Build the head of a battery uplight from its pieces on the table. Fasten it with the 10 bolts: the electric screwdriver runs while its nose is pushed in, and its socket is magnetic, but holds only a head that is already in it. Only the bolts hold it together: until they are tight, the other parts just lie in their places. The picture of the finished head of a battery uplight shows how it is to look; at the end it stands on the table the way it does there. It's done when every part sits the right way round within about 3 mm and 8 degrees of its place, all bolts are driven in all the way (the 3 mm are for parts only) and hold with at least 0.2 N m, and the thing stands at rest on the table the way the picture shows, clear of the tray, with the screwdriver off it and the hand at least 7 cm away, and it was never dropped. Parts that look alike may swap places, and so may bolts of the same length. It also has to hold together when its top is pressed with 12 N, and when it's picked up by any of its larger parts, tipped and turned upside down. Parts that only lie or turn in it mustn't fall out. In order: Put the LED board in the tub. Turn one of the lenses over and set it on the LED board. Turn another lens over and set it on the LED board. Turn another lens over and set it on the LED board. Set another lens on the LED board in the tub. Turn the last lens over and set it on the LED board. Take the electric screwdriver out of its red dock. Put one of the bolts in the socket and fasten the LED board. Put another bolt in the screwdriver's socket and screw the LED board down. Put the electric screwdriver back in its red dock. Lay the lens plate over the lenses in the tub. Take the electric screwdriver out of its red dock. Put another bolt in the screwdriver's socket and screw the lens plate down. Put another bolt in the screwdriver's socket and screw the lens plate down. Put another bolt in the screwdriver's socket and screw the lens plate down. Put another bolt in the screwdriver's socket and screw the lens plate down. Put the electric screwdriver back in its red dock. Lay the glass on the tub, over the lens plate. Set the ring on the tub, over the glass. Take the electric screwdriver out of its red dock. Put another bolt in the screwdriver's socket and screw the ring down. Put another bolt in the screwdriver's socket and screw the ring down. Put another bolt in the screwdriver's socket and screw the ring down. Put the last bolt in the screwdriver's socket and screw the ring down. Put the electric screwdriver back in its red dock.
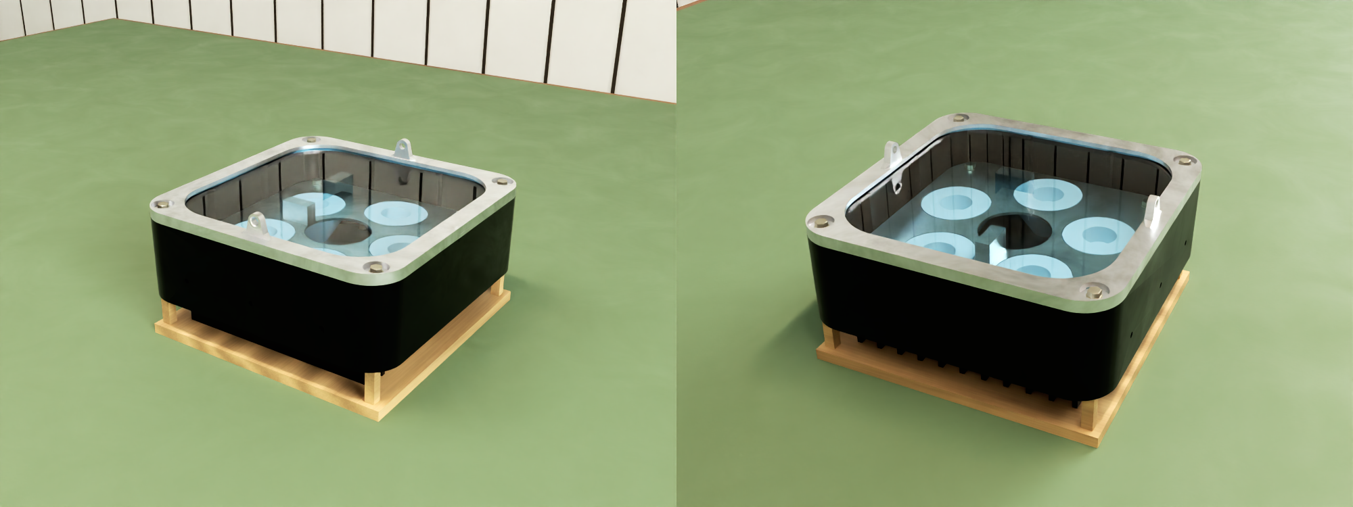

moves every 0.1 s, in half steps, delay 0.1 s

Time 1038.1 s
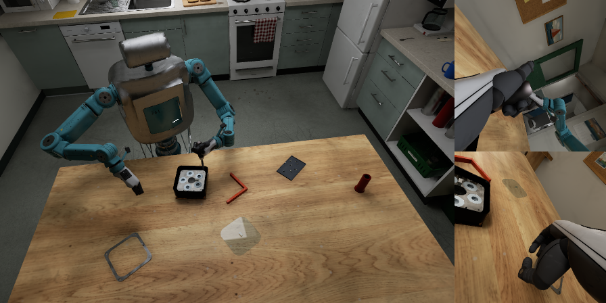C548 R390750416500600500573500432005t518532606i518562608m506543574e303710451 L448719458405468502506488599000t564404578i521470571m505470562e491749551

hold
hold
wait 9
L500492500
L500482500
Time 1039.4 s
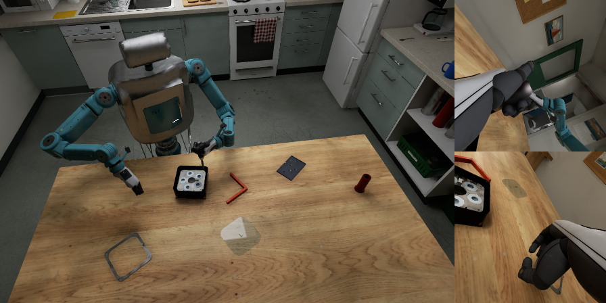C548 R390750416500600500573500432005t518532606i518562608m506543574e303710451 L448719458405468502506488599000t564404578i521470571m505470562e491749551

L500470502
L500458502
L500460500
L500470500e517486496
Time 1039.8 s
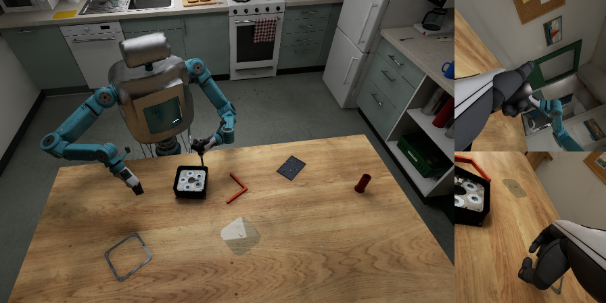C548 R390750416500600500573500432005t518532606i518562608m506543574e303710451 L448713458405468502506488599000t564404578i521470571m505470562e493748551

L500484500
hold
L500498502
hold
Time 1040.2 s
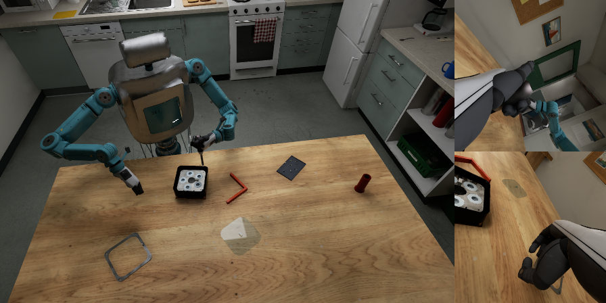C548 R390750416500600500573500432005t518532606i518562608m506543574e303710451 L448709458405468502506488599000t564404578i521470571m505470562e496746550

L500500500
hold
B500501498
B501505491
B503510481
